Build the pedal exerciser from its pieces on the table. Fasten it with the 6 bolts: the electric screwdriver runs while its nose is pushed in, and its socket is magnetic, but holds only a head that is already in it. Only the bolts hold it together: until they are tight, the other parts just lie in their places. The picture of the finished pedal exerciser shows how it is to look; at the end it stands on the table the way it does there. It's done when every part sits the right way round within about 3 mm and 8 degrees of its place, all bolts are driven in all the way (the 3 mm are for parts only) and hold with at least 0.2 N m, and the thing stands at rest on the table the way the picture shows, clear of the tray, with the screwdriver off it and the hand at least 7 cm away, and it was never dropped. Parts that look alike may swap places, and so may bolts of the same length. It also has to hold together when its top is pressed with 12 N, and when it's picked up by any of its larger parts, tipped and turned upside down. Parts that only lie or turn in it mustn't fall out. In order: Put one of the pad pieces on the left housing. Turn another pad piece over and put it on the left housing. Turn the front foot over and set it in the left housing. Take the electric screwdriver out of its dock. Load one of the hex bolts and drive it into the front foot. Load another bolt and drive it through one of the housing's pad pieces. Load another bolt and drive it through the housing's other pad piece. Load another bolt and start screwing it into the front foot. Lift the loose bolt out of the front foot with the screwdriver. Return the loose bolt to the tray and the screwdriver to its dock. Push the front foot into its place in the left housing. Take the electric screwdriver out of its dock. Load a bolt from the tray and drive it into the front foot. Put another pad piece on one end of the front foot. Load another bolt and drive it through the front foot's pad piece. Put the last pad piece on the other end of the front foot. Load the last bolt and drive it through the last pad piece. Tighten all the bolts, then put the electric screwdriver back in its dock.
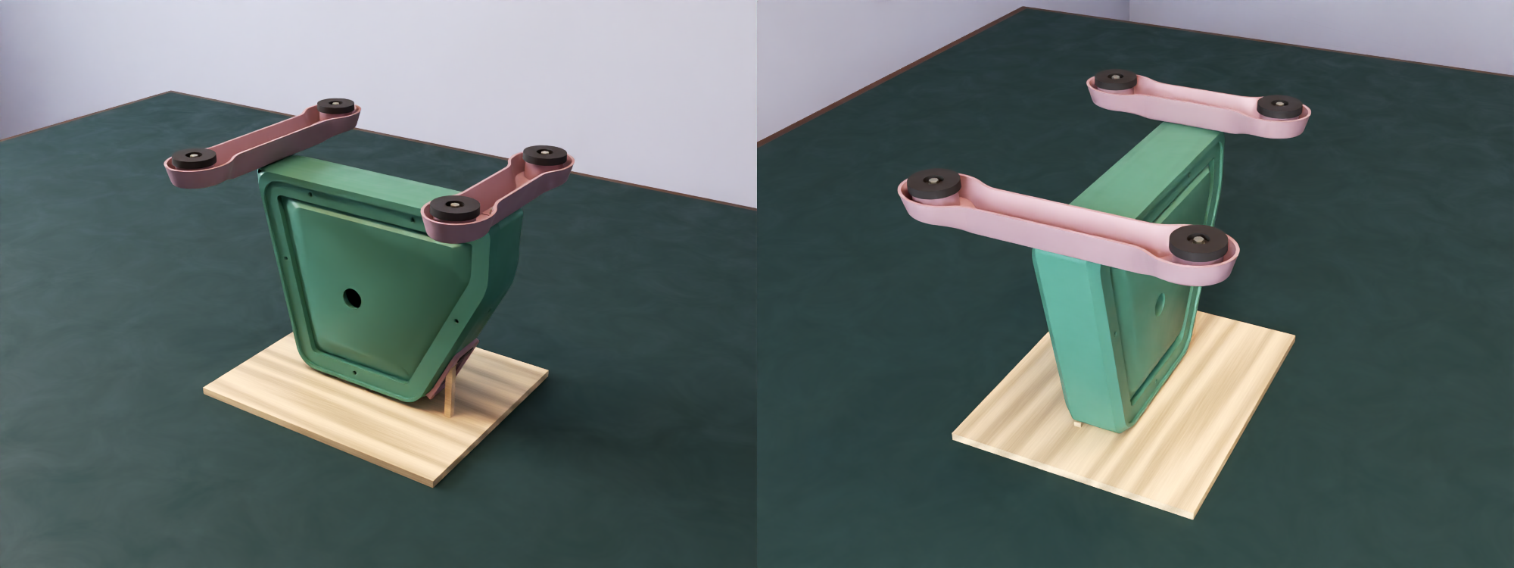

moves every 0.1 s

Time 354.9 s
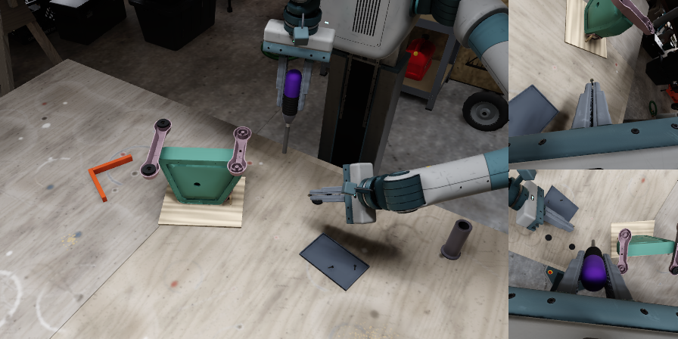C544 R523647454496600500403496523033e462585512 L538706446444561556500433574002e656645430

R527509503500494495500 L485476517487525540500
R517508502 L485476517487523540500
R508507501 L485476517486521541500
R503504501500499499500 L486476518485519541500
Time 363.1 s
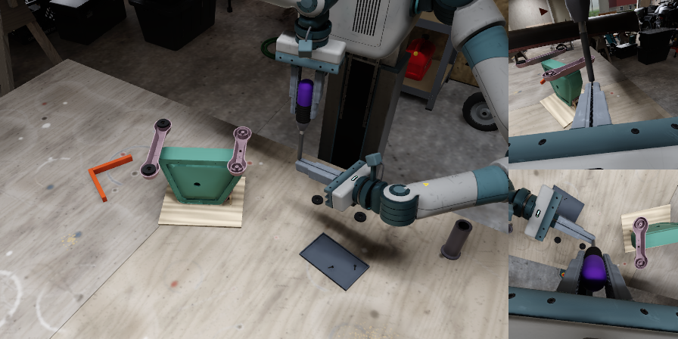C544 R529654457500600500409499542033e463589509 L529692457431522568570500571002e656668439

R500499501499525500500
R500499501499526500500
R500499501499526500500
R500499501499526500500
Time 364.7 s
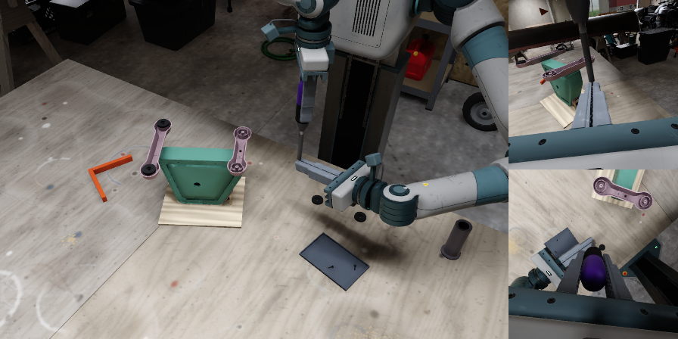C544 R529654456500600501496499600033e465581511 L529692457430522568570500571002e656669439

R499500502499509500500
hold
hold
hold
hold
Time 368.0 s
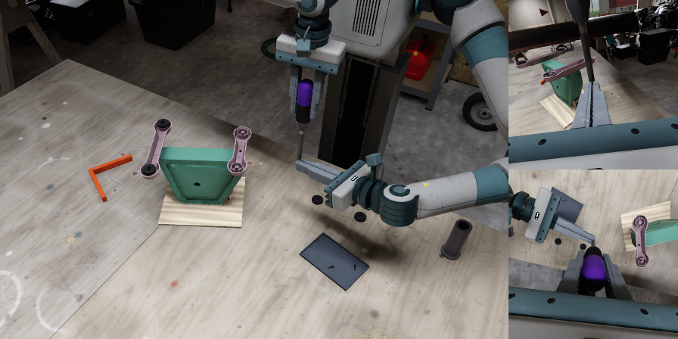C544 R529654457500600500408500539033e463588509 L529691457430522568570500571001e656669439

R500499501499475500500
R500499501499480500500
hold
hold
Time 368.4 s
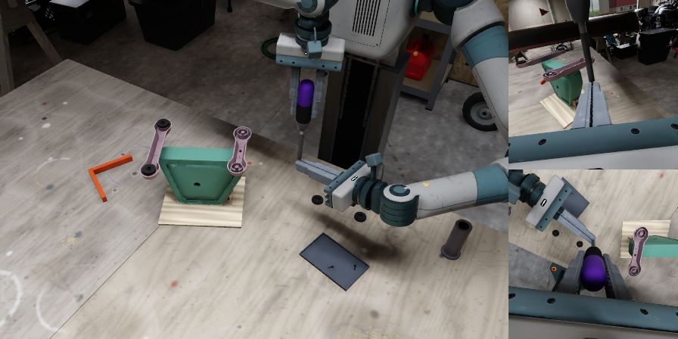C544 R529654457500600501402499519033e463590509 L529691456430522568570500571001e656669439

hold
hold
hold
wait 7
L500499502500500500514
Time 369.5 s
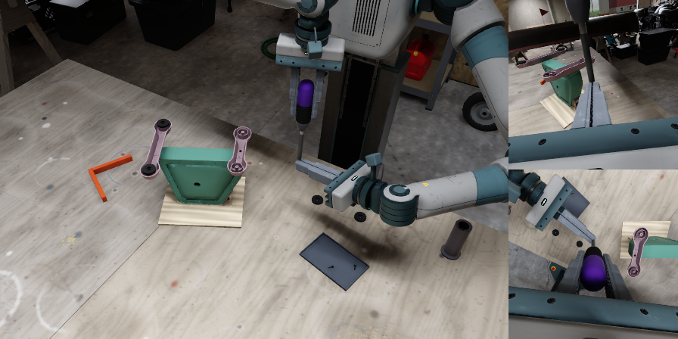C544 R529654457500600500402499519033e463590509 L529691456430522568570500571004e656669439

L500500502500500500511
hold
hold
L499499501
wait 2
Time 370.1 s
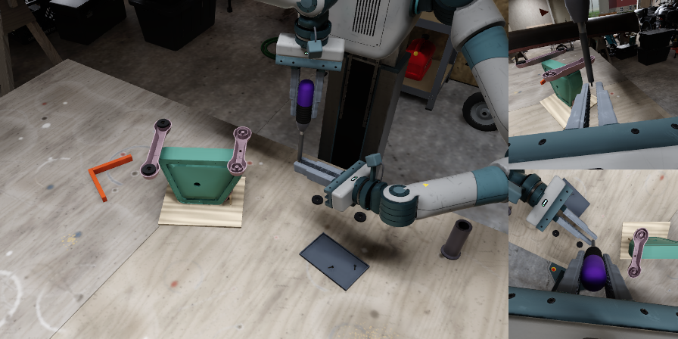C544 R529654457500600500402500519033e462590509 L529692457430522568570500571012e656669439

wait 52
R500497502 L501499500
R499495502 L502499499
R498493502 L505500496499500499500
R496491502 L508501495498500499538
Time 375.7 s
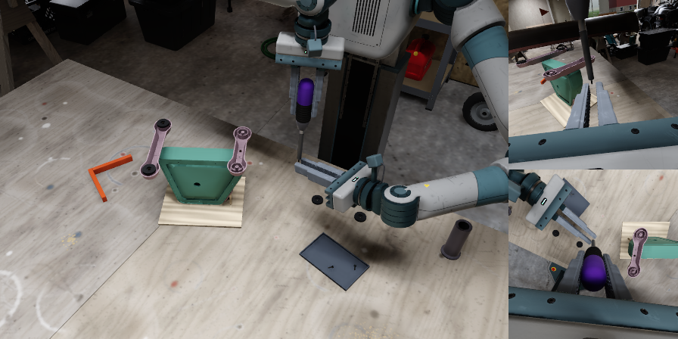C544 R529653457500600500402500519033e462590509 L529692456430522568570500571012e656669439

R491490504 L514506494496500496500
R484490506 L519512494492500492500
R475490509 L527521496486500486500
R466491510 L533529499480501481500
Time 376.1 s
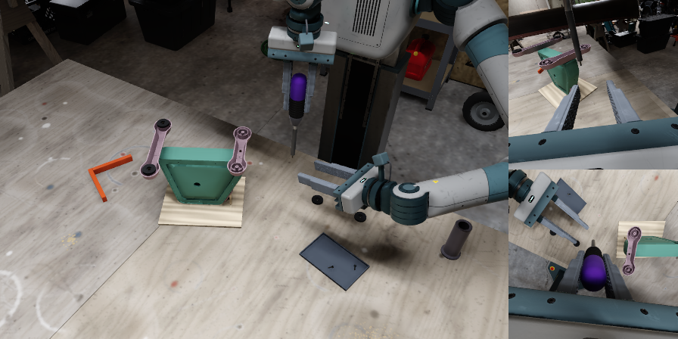C544 R525651458500600500402500519033e459589512 L535695454432531567570500571050e660665439

R459493512 L541537502475501475500
R456494513e472502526 L547542505470501470500
R454496514 L550545505467500467500e511458489
R453497514 L552546505466500466500
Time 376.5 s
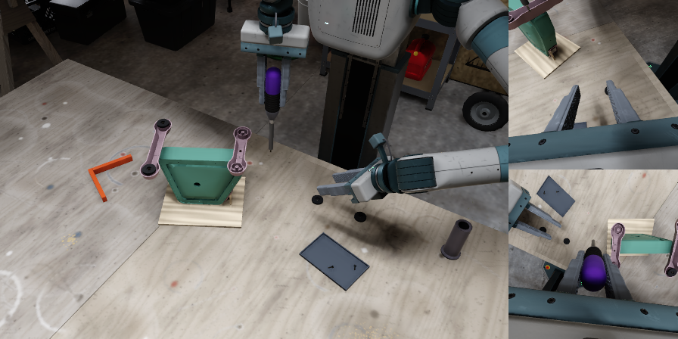C544 R512649461500600500402500519033e451589520 L548708455448567553571499571050e666653436

R455498513 L552545503465500466500
R458501511 L551543501466500466500
R464502509 L547539499468500469500
R471503507 L542534499471500472500
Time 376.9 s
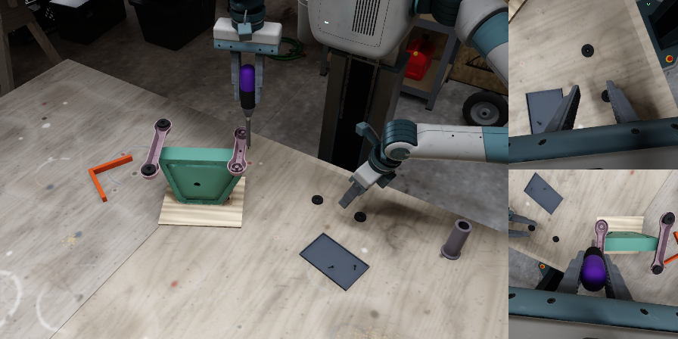C544 R497650464500600500402500519033e443591528 L566723456481596520571499571050e663647433

R479503506 L534529500477500478500
R487503505 L526524502482500483500
L517519502489500489500
L509514502494500494500
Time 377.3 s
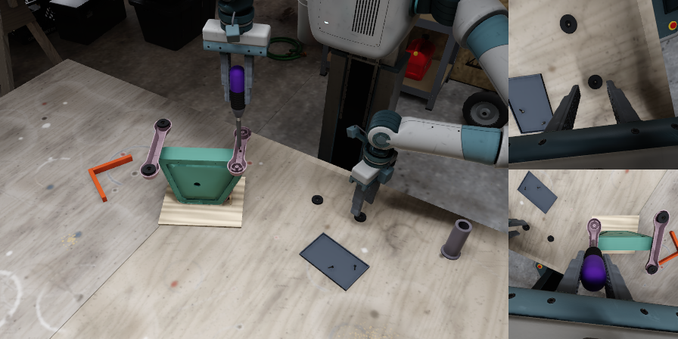C544 R493651465500600500402500519033e440593531 L574731456499600501570500571050e656650431

L504509501
R500499501
hold
hold
hold
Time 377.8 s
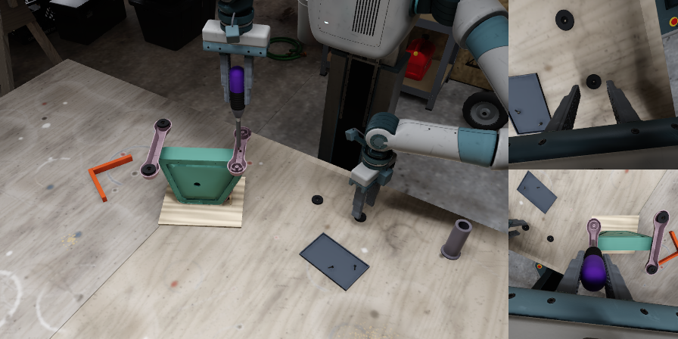C544 R493651465500600500402500519033e439593531 L575733456500600500570500571050e654652431

hold
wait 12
L500500501
L500503502
L499505502
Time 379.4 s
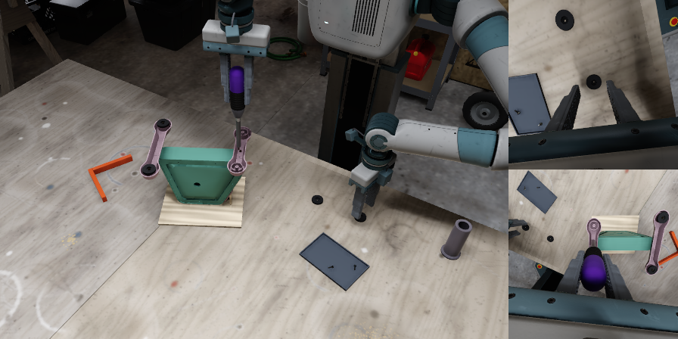C544 R493651465500600500402500519033e439593531 L574734456500600500570500571050e654652431

L499507502
L499506502
L500506502
L500506502
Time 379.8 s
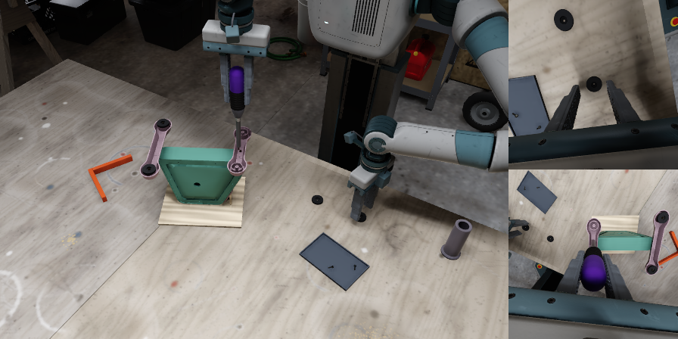C544 R493651465500600500402500519033e439593531 L574736456500600500570500571050e654653432

L501506502
L501506502
L501506501
L500506501e497501499
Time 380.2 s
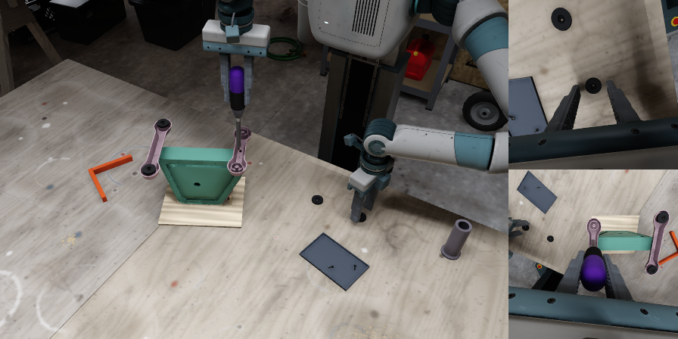C544 R493651465500600500402500519033e439593531 L574738456500600500570500571050e654654432

L499507500
L499507500
L500507501
L501507502
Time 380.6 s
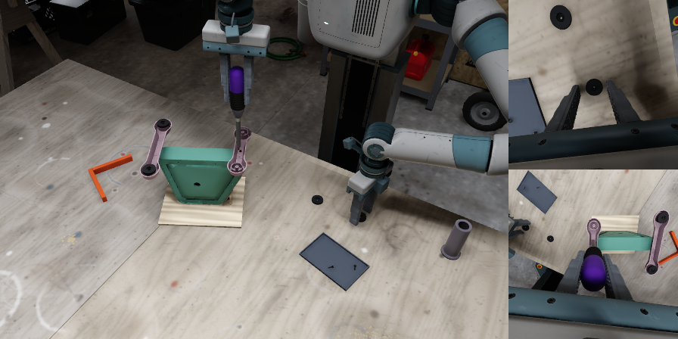C544 R493651465500600500402500519033e440593531 L574740456500600500570500571050e653655432

L501507503
L500506502
L500505501
L500499501
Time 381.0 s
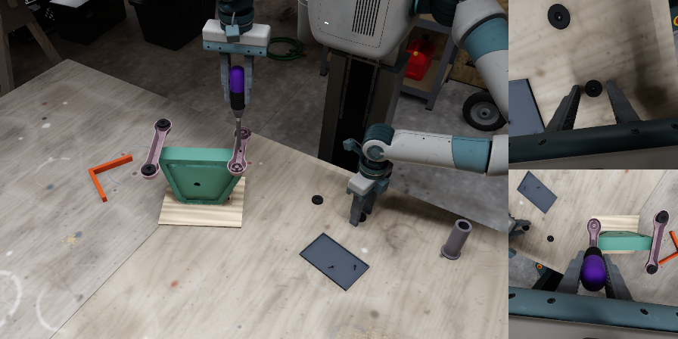C544 R493651465500600500402500519033e440593531 L574742456500600500570500571050e653656432

hold
hold
hold
hold
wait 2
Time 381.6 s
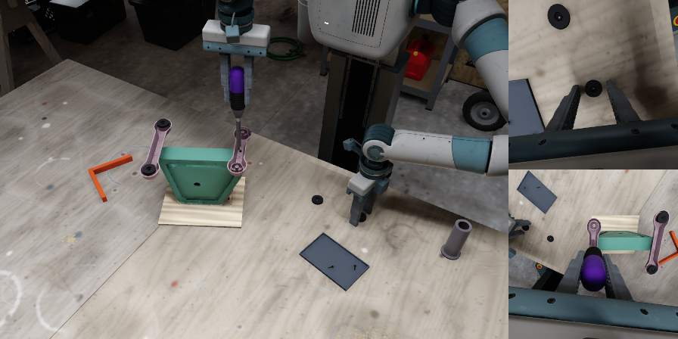C544 R493651465500600500402500519033e440593531 L574742456500600500570500571050e654656432

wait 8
L500499501500500500460
L500499501500500500460
L500499501500500500460
L500499501500500500490
L500499501500500500490
L500499501500500500490
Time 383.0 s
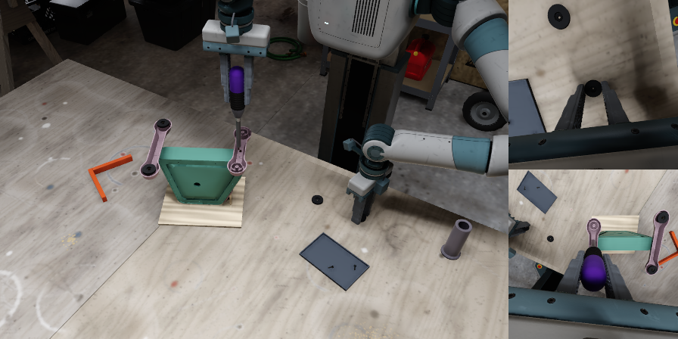C544 R493651465500600500402500519033e440593531 L574742456500600500570500571031e654656432

hold
hold
hold
hold
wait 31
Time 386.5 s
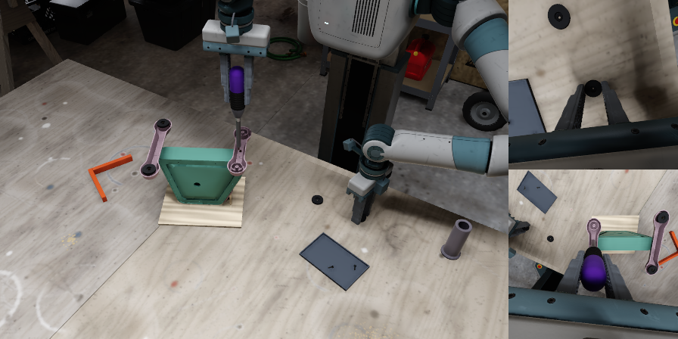C544 R493651465500600500402500519033e440593531 L574742456500600500570500571031e654656432

hold
hold
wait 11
R500500503
R501502505
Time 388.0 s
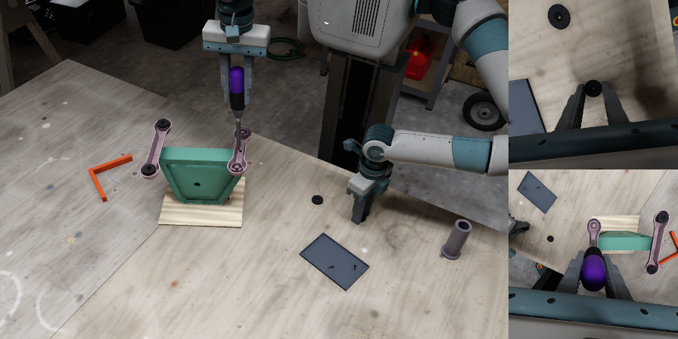C544 R493651465500600500402500519033e440593531 L574742456500600500570500571031e654656432

R501507508
R501512511
R501516511
R500518509
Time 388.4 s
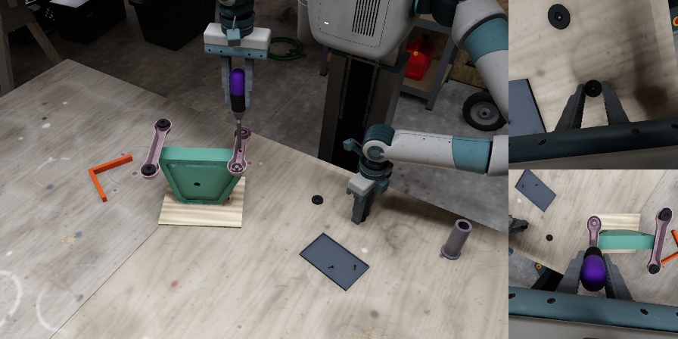C544 R493654467499600500402500519033e438595532 L574742456500600500570500571031e654656432

R500515505
R500511502
R500506501
hold
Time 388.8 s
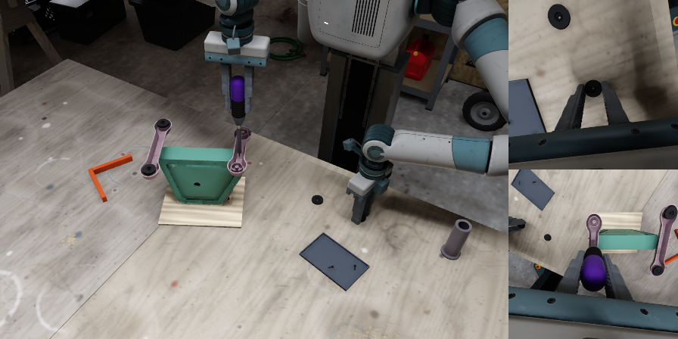C544 R493660468500600500402500519033e437598532 L574742456500600501570500571031e654656432

hold
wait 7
R500499501
R500500501
R501501501
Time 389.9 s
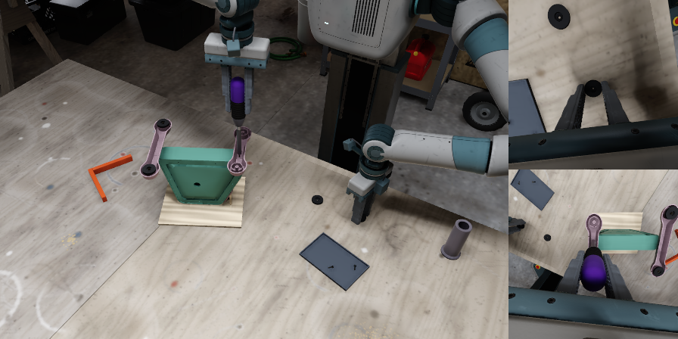C544 R493660468500600500402500519033e437598532 L574742456500600500570500571031e654656432

R501502501
R502502501
R501503502
R501503502
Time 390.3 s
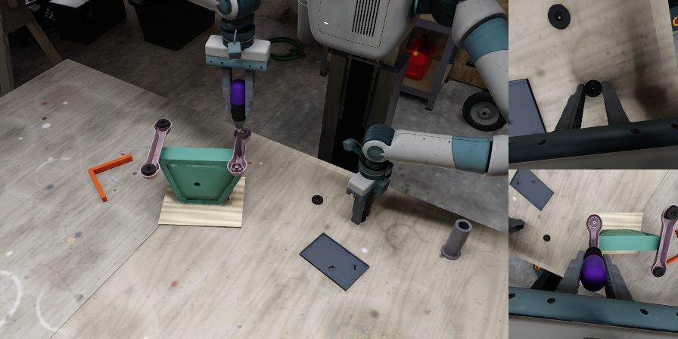C544 R493662468499600500402499519033e437599532 L574742456500600500570500571031e654656432

R500504502
R500498502
hold
hold
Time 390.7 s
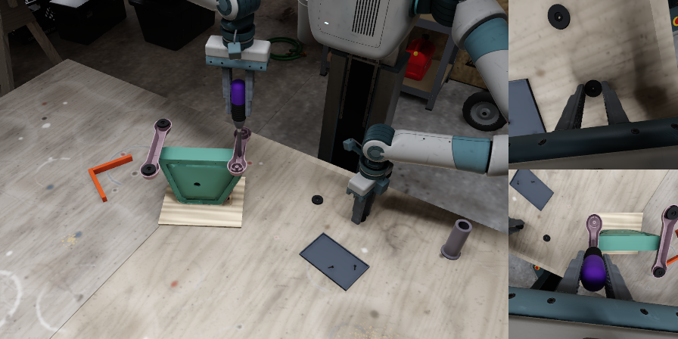C544 R493662468499600499402499519033e437599532 L574742456500600500570500571031e654656432

hold
hold
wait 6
R500499501
R500502501
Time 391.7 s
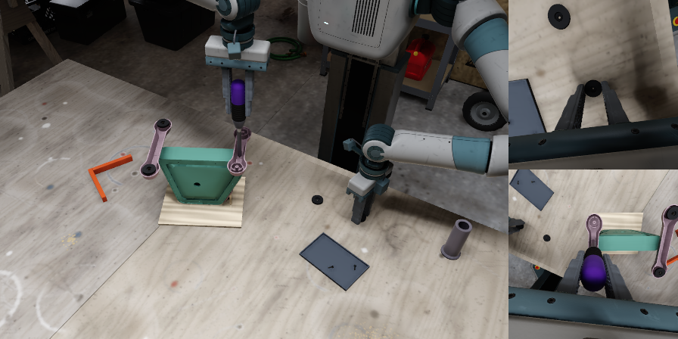C544 R493662468499600499402500519033e437599532 L574742456500600500570500571031e654656432

R500505501
R501507502
R500507502
hold
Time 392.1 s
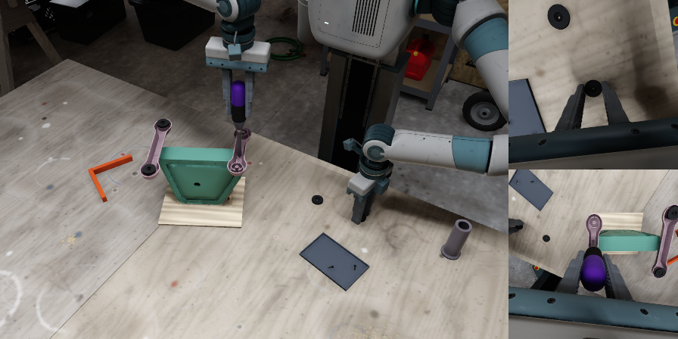C544 R493663468499600499402499519033e437600532 L574742456500600500570500571031e654655432

hold
hold
hold
R501505501
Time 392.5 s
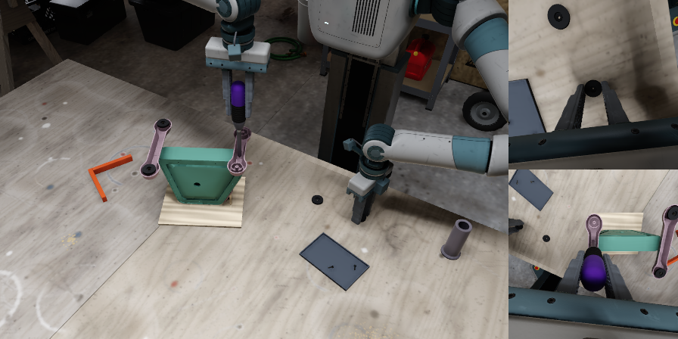C544 R493663468499600499402499519033e437600532 L574742456500600500570500571031e654656432

hold
hold
R500505502
R500505502
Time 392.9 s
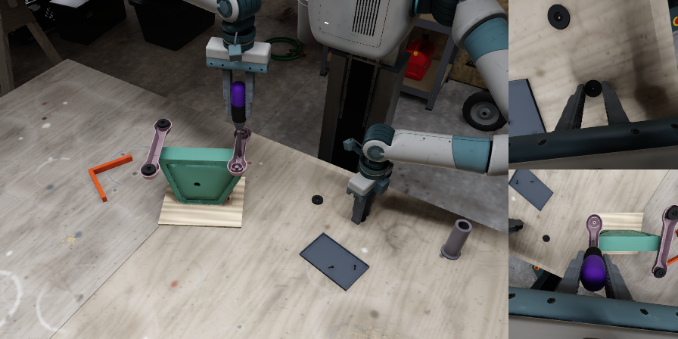C544 R493663468499600500402499519033e437600532 L574742456500600500570500571031e654656432

hold
hold
hold
hold
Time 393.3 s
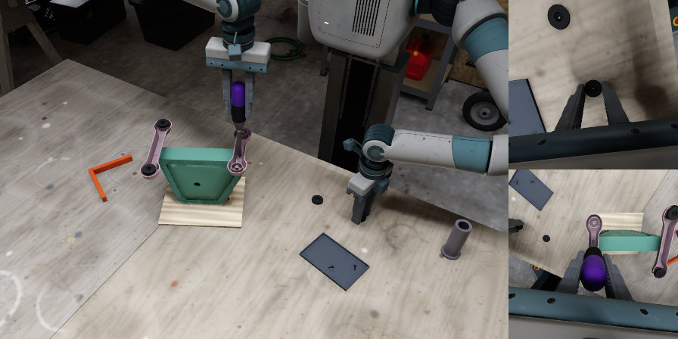C544 R493663468499600499402499519033e437600532 L574742456500600500570500571031e654656432

hold
Re498532495
hold
hold
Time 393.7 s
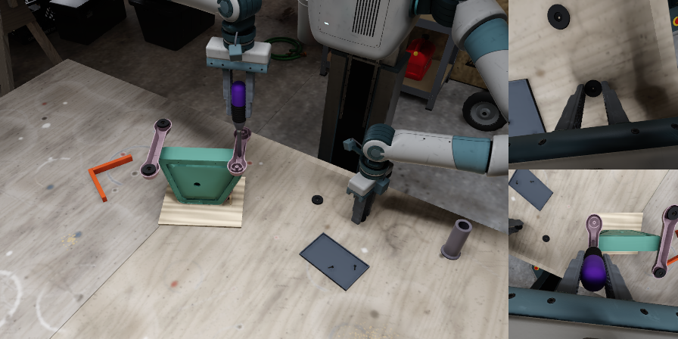C544 R493663468499600499402499519033e437604531 L574742456500600500570500571031e654656432

hold
hold
hold
hold
